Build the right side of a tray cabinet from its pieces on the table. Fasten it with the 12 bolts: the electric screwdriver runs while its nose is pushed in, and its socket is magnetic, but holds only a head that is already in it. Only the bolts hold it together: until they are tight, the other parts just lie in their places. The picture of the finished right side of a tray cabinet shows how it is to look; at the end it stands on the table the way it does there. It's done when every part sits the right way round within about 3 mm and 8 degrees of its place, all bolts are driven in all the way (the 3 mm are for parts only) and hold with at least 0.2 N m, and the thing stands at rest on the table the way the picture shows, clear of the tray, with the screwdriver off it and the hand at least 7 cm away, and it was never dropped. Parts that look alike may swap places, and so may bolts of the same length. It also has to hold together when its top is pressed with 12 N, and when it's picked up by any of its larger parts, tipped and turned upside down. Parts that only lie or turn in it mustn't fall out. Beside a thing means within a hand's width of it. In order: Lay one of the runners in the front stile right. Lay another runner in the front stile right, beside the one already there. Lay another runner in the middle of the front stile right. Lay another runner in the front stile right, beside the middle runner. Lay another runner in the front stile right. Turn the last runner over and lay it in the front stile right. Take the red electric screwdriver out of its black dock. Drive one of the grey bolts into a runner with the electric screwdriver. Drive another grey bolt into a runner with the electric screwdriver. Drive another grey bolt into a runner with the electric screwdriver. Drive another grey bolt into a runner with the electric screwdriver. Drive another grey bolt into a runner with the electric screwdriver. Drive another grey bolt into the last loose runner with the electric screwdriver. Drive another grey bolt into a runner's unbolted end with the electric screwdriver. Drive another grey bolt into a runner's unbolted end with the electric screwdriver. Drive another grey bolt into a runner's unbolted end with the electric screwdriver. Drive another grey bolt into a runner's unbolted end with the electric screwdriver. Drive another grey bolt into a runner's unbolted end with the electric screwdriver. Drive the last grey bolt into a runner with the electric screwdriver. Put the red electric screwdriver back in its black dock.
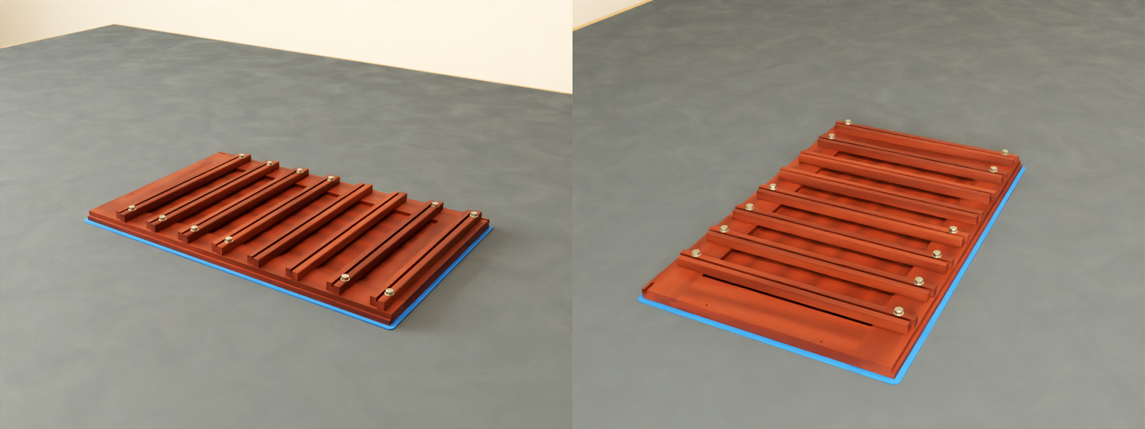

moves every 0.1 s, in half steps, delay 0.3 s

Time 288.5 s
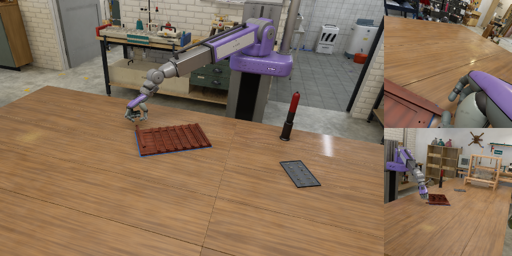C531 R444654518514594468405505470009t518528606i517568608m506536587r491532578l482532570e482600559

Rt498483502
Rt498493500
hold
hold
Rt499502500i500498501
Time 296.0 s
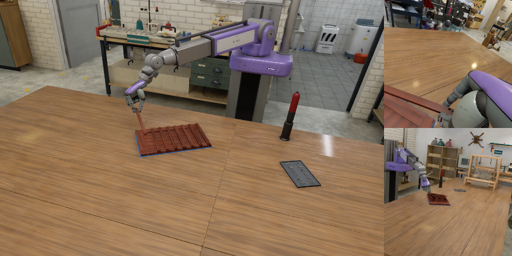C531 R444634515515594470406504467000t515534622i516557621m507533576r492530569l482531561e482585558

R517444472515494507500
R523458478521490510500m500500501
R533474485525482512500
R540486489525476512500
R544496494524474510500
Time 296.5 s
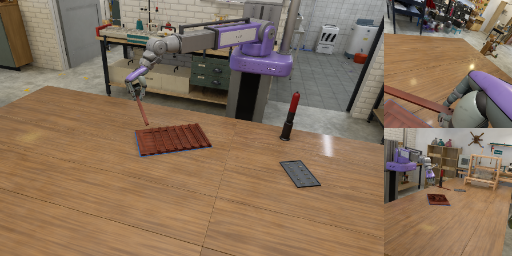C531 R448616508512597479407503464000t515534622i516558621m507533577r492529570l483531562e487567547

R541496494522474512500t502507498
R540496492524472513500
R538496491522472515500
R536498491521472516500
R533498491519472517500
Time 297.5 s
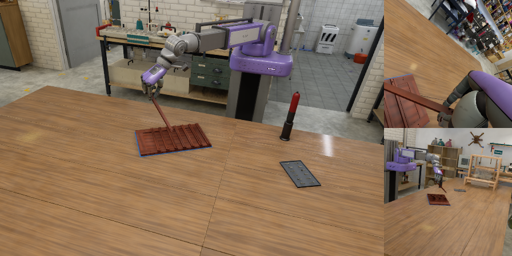C531 R465614504486597519431504428000t515534622i516558621m507533578r492529570l483531562e505564536

R530504482515472521500
R527506479514474523500
R526504478512472524500t500506498
R523504478512472524500
R523504475509472524500
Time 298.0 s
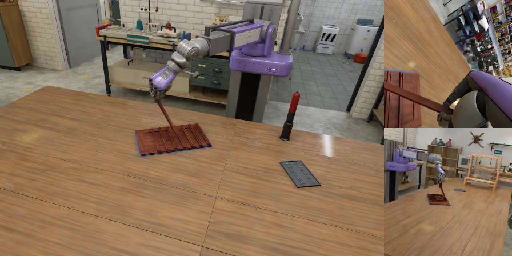C531 R471615499463589526449504414000t515534622i516558621m507533578r492529570l483531562e516567532

R526506472509472524500
R527504471508472526500
R527504468508474526500
R532506464505472526500
R533510462505472526500
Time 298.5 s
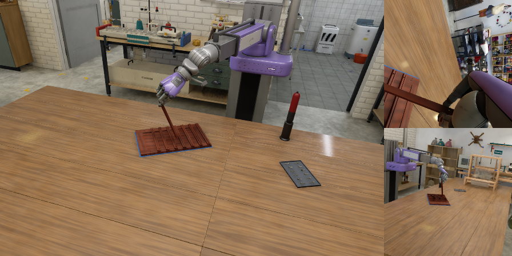C531 R476616493442578523468504405000t515534622i516558621m507533578r492529570l483531562e524571530

R536510460504472527500
R538510458501474527500
R542508457500472525500
R545506460500472525500t501507498
R546508458498472527500
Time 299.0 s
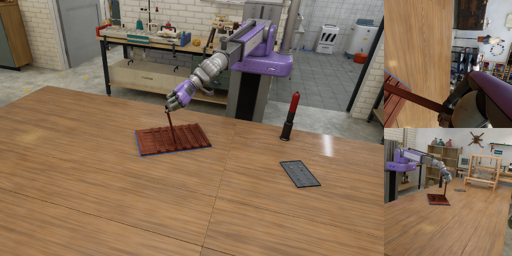C531 R484617482420559509492504400000t515534622i516558621m507533578r492529570l483531562e536580527

R546510458497472528500
R550512457495472527500i501496499
R557510459495472527500t502505499
R562510460494474525500i501495499
R564510466494476525500t500503500
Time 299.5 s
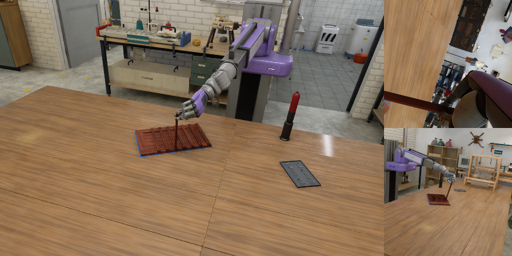C531 R494619471409541490513503401000t514536621i517557621m507533578r492529570l483531562e543588526

R567512477494478525500
R569512494492484524500t499505499
R571510507491490525500t500506498i500497499
R569508517490496524500
R569510522493498521500
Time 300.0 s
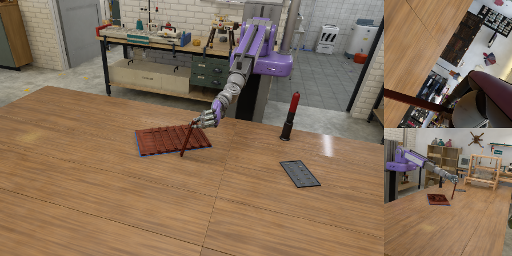C531 R509621462407520470532504405000t515536622i517554621m507533578r492529570l483531563e554598525

R569512528494498517500t501505498
R567516529497500511500
R567518529499500501500
R567518527502500493500
R562520527506500483500
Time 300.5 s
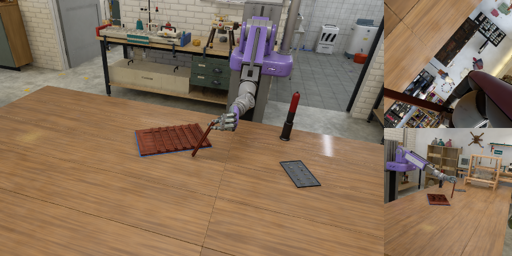C531 R529624467406501466534504406000t514537622i517555621m507533578r492529570l483531563e571609533

R559524524510502476500
R553528521512502469500
R548534518513502465500
R539540515513502462500t501505498
R537544515513502462500
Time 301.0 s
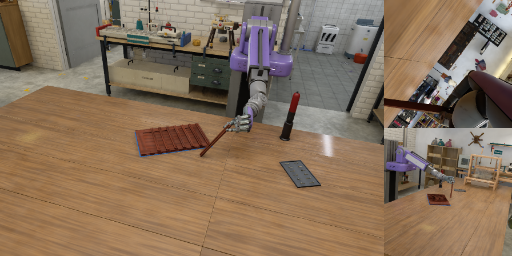C531 R545631473407516467534504406000t514537622i517554621m507533578r492529570l483531563e584608538

R531544515513502462500
R528546512515502461500
R521548507515502461500
R517548506512502463500
R513544507512502466500
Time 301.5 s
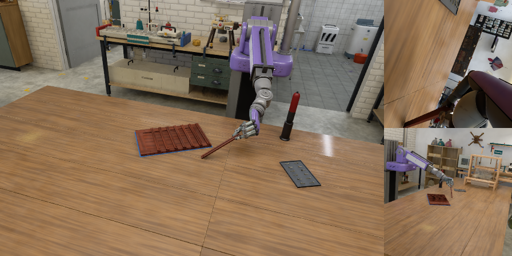C531 R553642476415544471534504406000t514538621i517555621m507533578r492529570l483531563e587605539

R510542507512502469500
R506538506509500472500
R503532506509500475500
R500526503507502479500
R500520500506502480500
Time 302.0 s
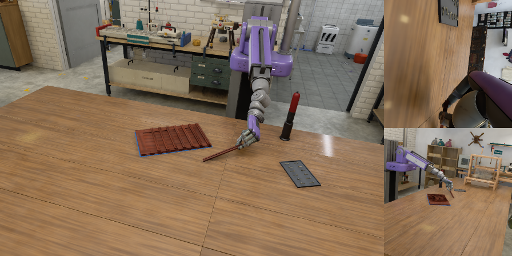C531 R558654478431569479533504406000t514538621i517555621m507533578r492529570l483531563e584606537

R500514497505500485500
R499506499
R499502501501500496500
Ri500498499
hold
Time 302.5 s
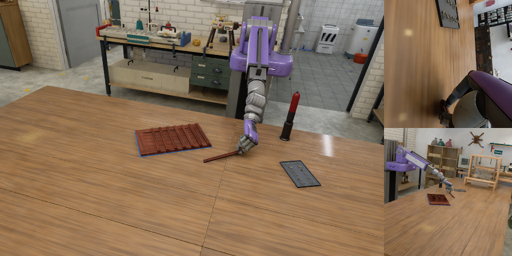C531 R558660478443580483534504406000t514538621i517555621m507533578r492529570l483531563e579607535

hold
Ri500496499
Rt501503499i501497499
Rt500501500i500499500
Rt500499500i500501500
hold
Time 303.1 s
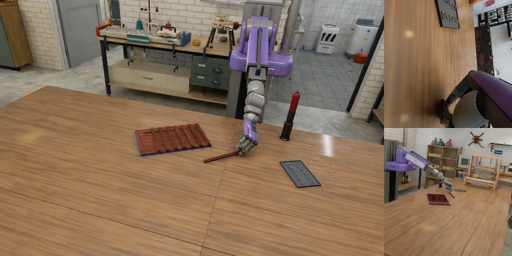C531 R558661478443581483534504406000t515538621i517556621m507533578r492529570l483531563e578607534

Rt500499500i500501500
Rt500499500i500501500
Rt500498500i500502500
hold
hold
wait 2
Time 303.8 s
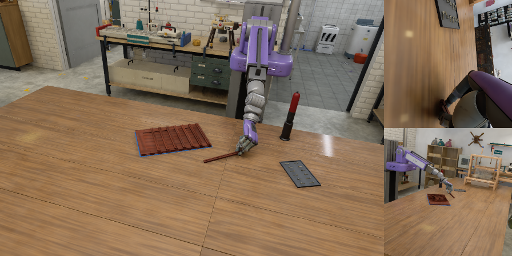C531 R558661478443581483534504406000t514536621i517558621m507533578r492529570l483531563e578607534

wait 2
R499496499i500501500
R497490500
R492480497501500499500t500497500i499503500m500501502r500500502l500500502
R486474494503500494500t501494500i499505501m500501505r500501503
R468476487506502483500i499507502m500501503r500501506l499501504
R448480481509502472500m499501503r499502505l499501506
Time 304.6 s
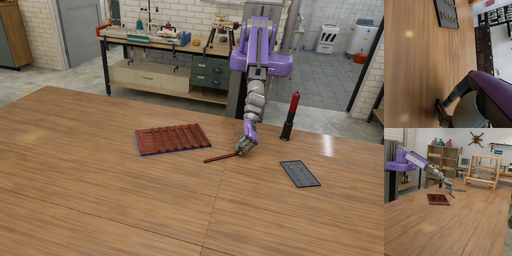C531 R558659477444581483534504406000t514535621i517560621m507534578r492529570l483531563e578606534

R435484479513502465500t500498501m499501503r499501505l499501506
R434486478512500463500m499502505l500501504
R444488482510500468500
R455490485508502476500
R473494492506502486500
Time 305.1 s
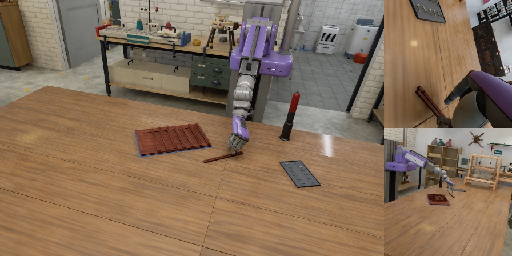C531 R547655473463592491534504406008t515528622i516567623m506535584r491531578l482532570e560599526

hold
hold
R500498503
hold
hold
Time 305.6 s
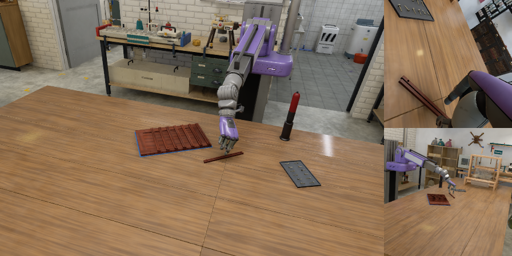C531 R541654471474596495533504406008t515528622i516567623m506536586r491531578l482532570e550597521

Rt500498500i499503500
Rt500490502i499513501
Rt500476502i499525499
Rt500468500i500531496
Rt500471498i501525495
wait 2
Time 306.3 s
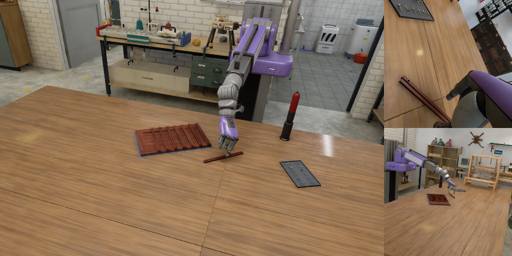C531 R541654471474596495533504406031t515514624i515584623m506537587r491531578l482532570e550597522

hold
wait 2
Rt500501500i500499500
R497498500499504499500t500505500i500496501
R493500498500510497500t501508500i500493502
R490500496501520496500t500510500i499491503
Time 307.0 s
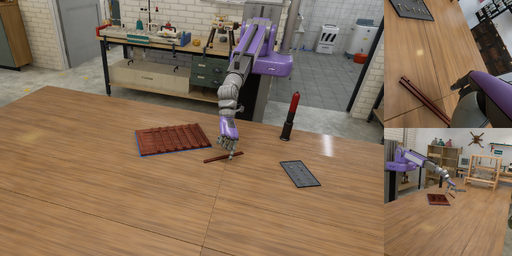C531 R541654471474596495533504406065t515490622i516603619m506537587r491531578l482532570e550597522

R487498493501530496500t500510499i499490502
R487496493503536494500t500510494i500489495
R486496494502538493500t500511488i500489489
R486498491502540493500t500510487i501490484
R486498491502540493500t501510490i502490488
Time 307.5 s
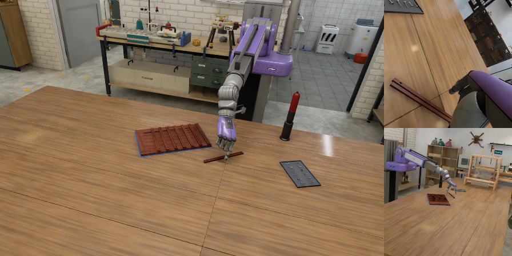C531 R539654470477597501515505401044t515504621i515590621m506537587r491531578l482532570e551597519

R486498491502540493500t501510493i502490493
R486496494499540493500t502510495i502489498
R489496494499540493500t501510497i501490500
R490496496499540493500t501510498i500495500
R492496497499538493500t500504499i500495499
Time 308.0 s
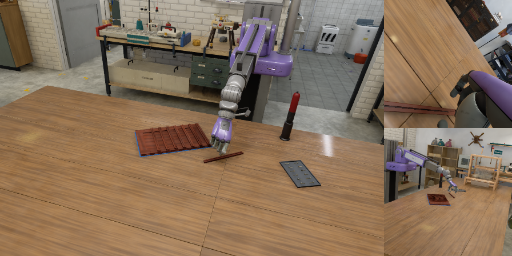C531 R536654468485599508481506402019t517520606i517573605m506536586r491531578l482532570e552596515

R492496497497538494500
R492498497497540494500
R492498497497540494500t500501500i500499500
R493498498497540494500t500502500
R493498498496540493500t500499500
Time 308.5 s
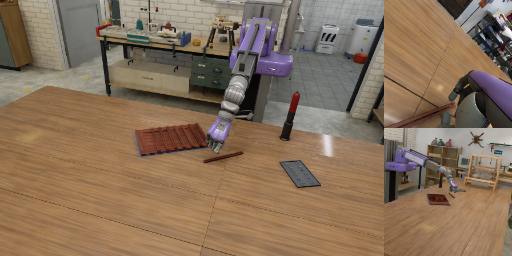C531 R534654467495599510450506414009t517528604i518566605m506536586r491531578l482532570e555596511

R494498497496540493500t500500499i500497499m500499498r500500497l500500499
R494498497496540493500t500501500m501498496r501499496l501499497
R496498499496538496500m501498496r501499496l501499496
R497498500496540496500i500501501m500501502r500500501l500501502
R497498500493540496500l500501502
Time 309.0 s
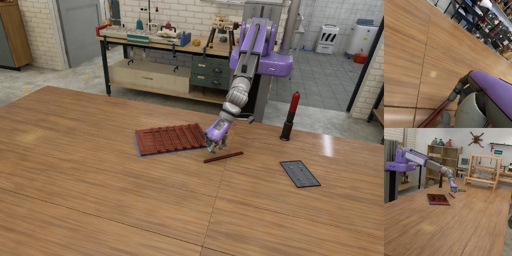C531 R532654466504600507424508435006t517529603i518564604m506535585r491531577l482532569e556596507

R497498500493540496500
R497498500493540496500i500501500l500501502
R500498500494538497500
R499500501494538497500
R500500503494540497500l500500501
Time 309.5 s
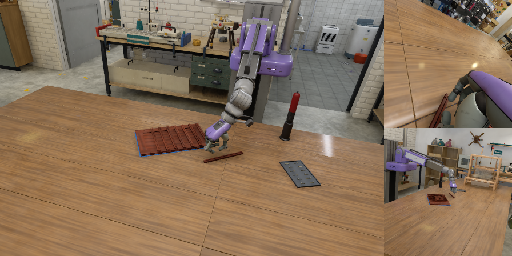C531 R532654465509600499407508465006t517530604i518565605m506536586r491531578l482532569e558596503

R499498504493540498500
R500498503493540498500
R500498503493538498500
R500498503493540498500
R503496506493540498500
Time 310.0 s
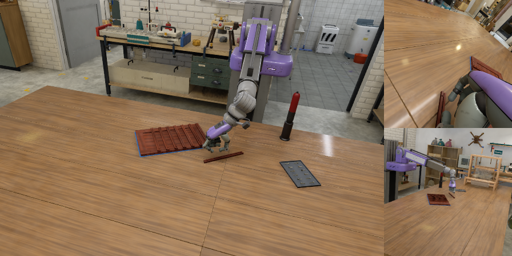C531 R532654465510599491401509494006t517530604i518565605m506536586r491531578l482532570e560596499

R504498504493538501500
R506498506493538501500
R504500507493538501500
R504498507493538501500
R506498509493536501500
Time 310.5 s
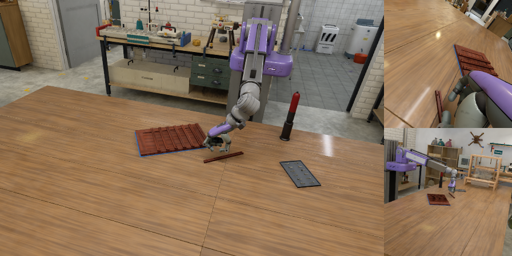C531 R533654465504598481405510530006t517530604i518565605m506536586r491531578l482532570e563597494

R507498510494538503500
R507498510494538503500
R508498509494538503500
R510496510494538503500
R511498512494538503500
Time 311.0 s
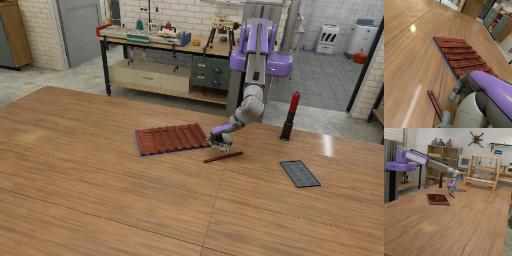C531 R534654467496597475418511556006t517530604i518565605m506536586r491531578l482532570e565597492

R512498513496538504500
R514500514496536504500
R514498514494536506500
R517498514494538506500
R518498513497536506500
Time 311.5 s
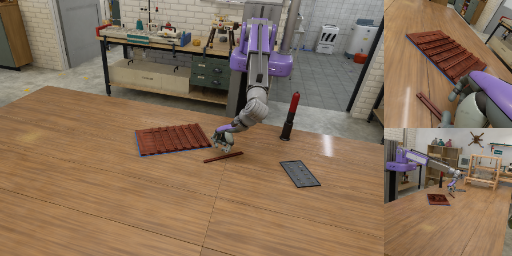C531 R537653470483595473442513581006t517530604i518565605m506536586r491531578l482532570e568598487

R513500510499528504500
R507500507499520501500
R503498506499512501500
hold
hold
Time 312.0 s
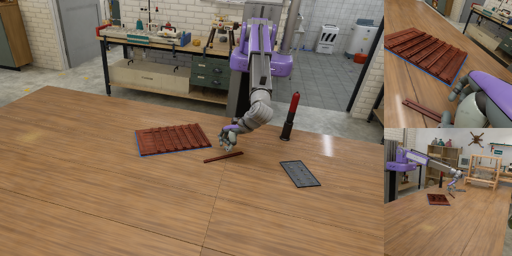C531 R540654472473593476464513592006t517530604i518565605m506536586r491531578l482532570e570599484

hold
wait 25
R499504501499498499500
R499512499499496499500
R501522496499494499500
R504534490500492500500
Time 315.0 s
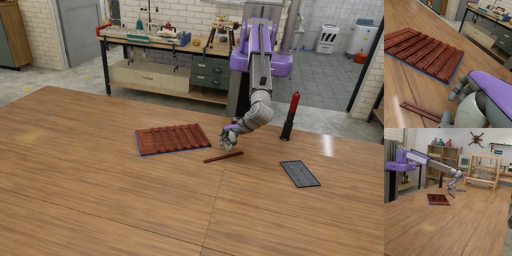C531 R540654472472593476467514593006t517530604i518565605m506536586r491531578l482532570e570599484

R507538490500492500500
R504534493500494500500
R503524497499496499500
R501516501
R500508503
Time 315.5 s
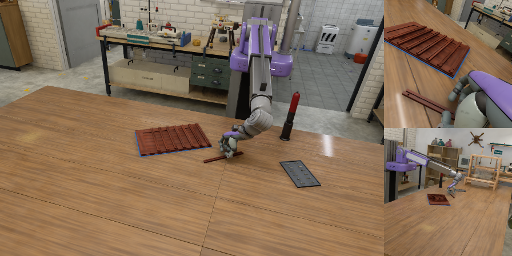C531 R541661470473593475462514591006t517530604i518565605m506536586r491531578l482532570e571604483

R499504501
R499502501
hold
Ri499501501
hold
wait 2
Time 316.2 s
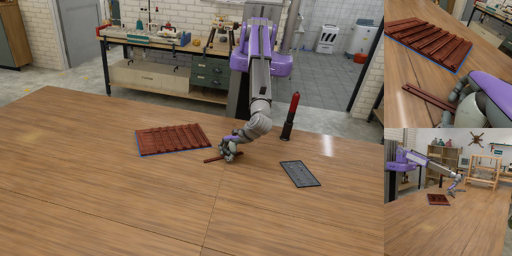C531 R541664470474593474461514591005t517531604i518564604m506536586r491531578l482532570e572608483

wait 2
Rt500502500i500499501
Rt500501500
Rt501503499i501497499m500499497r500499497l501499498
R500500500t500503499i500497499m500498496r500499496l501499496
Ri500497499m500498496r500499496
Rt500503500m500498496r500499496l501499496
Ri500498500m500498496r500499496l501499496
Rt500500501i500501501m500501503r500501503l500501502
R499500501t500500501i500499501m500503506r500502505l499502506
Rt500503501i501496500
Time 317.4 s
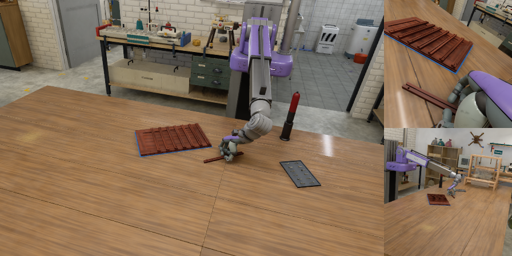C531 R541665470474593474461514591000t517534603i519560603m506534581r491530574l483531566e572608483

Rt500504500
Rt500501500i500499500
Rt500503498i500498498m500499498r500499498l501500499
Rm500498496r500499496l501499496
Rt500504498i500497498m500498496
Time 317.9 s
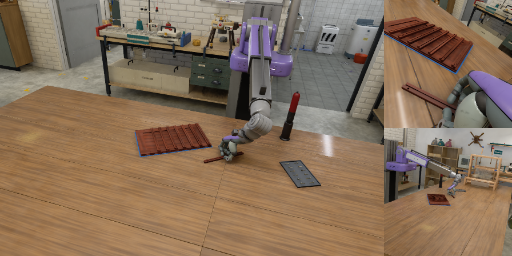C531 R541665470474593474461514591000t517535604i519559604m506536586r491532578l482533570e572608483

Rm500498496r500499496l501499496
Rm500498496r500499496l501499496
Rm500499496r500499496
Rm500499496r500499496l501500497
Rm500499497r500499496
Rm500500497
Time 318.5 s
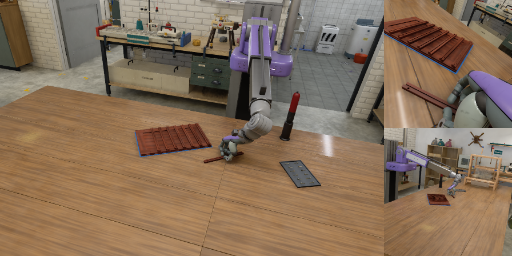C531 R541665470474593474461514591000t517536604i519559604m507533580r492530572l483531564e572608483

Rr500500497
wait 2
R500496503r500500498
R500490503
R499482501
R500472500t501503498
R501466501
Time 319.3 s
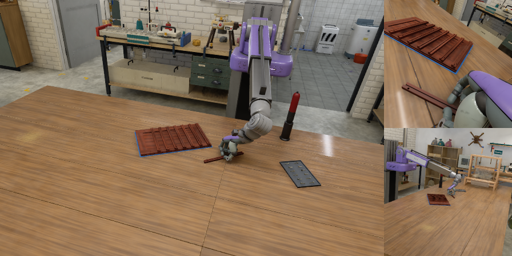C531 R541664470474593474461514591000t517536604i519559604m507533576r492529569l483531561e572608483

R501470501
R500478503
hold
R499494501
hold
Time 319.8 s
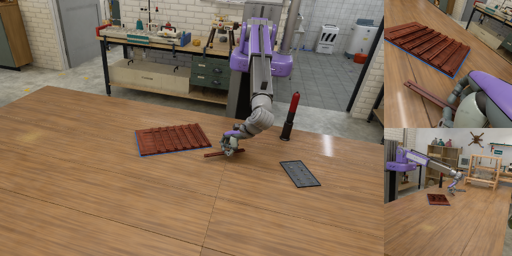C531 R541658470474593474461514591000t518536604i519558603m507533576r492529569l483531561e572603483

Rt500503498
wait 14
Ri500498500
hold
hold
hold
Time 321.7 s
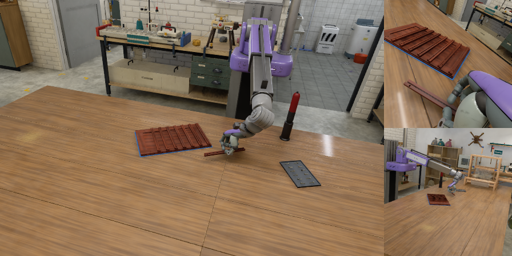C531 R541658470474593474461514591000t518537604i519558603m507533576r492529569l483531561e572602483

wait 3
R496496501
R483494500500494500500
R465490498500488500500
R439484497499478499500
R418478496499472499500
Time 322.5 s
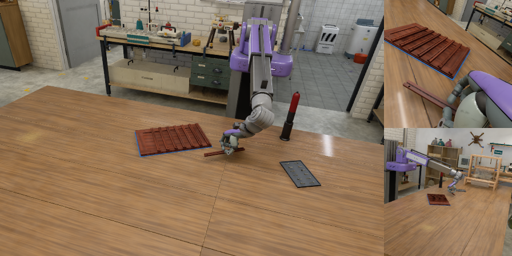C531 R540657470475593474460514590000t518537604i519558604m507533576r492529569l483531561e571602483

R403474494499466499500
R395474492499462499500
R394474494499460499500
R397476497497460500500
R402480502497462500500
